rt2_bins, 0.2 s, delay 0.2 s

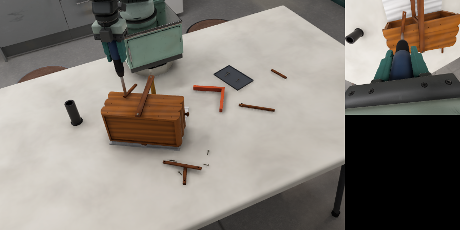R 333 -204 316, 7 -1 -100, 55 84 3, 34. Camera 1240 -337 920, -67 22 -70, 39 92 -8

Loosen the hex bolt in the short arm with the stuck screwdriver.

0 128 128 128 128 128 128 254
